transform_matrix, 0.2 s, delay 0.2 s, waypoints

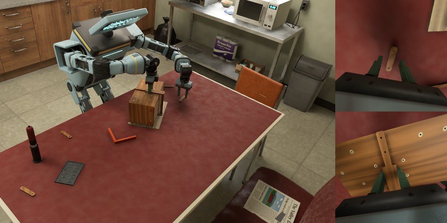R 498 31 182, 0 0 -100, -53 85 0, 33. L 545 327 38, 0 1 -100, -96 -28 0, 46. Base. Camera 1563 -1131 1174, -50 64 -59, 75 66 8
right matrix: -0.851 -0.526 -0.002 0.498 -0.526 0.851 -0.001 0.031 0.002 0.000 -1.000 0.182; gripper: 0.033
left matrix: 0.280 -0.960 -0.002 0.545 -0.960 -0.280 0.007 0.327 -0.007 0.000 -1.000 0.038; gripper: 0.046
base: 0.000 0.000 0.000

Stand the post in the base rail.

right matrix: -0.851 -0.526 -0.002 0.496 -0.526 0.851 -0.001 0.032 0.002 0.000 -1.000 0.181; gripper: 0.000
left matrix: 0.280 -0.960 -0.001 0.546 -0.960 -0.280 0.007 0.327 -0.007 -0.001 -1.000 0.038
